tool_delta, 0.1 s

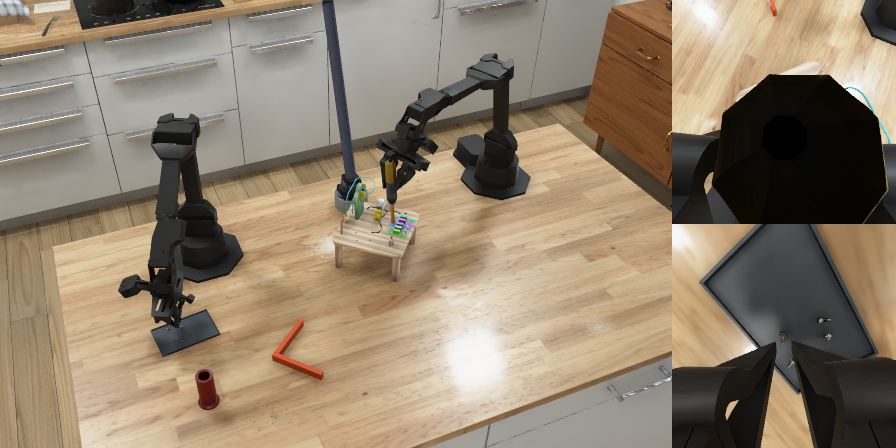R -414 1283 1219, 0 100 3, -6 3 -100, 14. L 125 1075 1489, -32 90 -28, -66 0 75, 28. Camera 1310, -1 63 78, 100 1 0

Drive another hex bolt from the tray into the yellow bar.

R500500502498500504498 L500500500500500500495
